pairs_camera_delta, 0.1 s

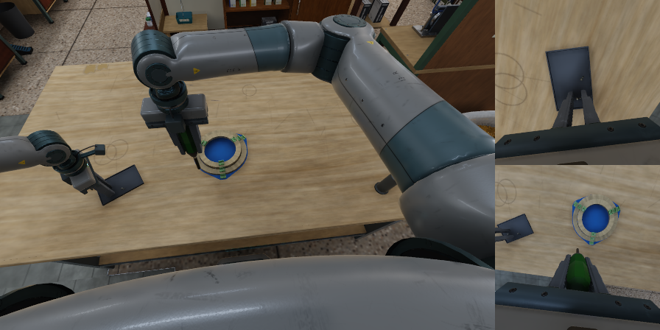R -153 -46 575, -1 49 87, 99 -9 7, 34. L -489 88 742, -1 50 86, 60 69 -40, 19. Camera 704, 0 -50 -86

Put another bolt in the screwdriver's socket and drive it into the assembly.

R: position x=+0 y=+0 z=-1 grip=-10 | L: position x=+1 y=-3 z=-5
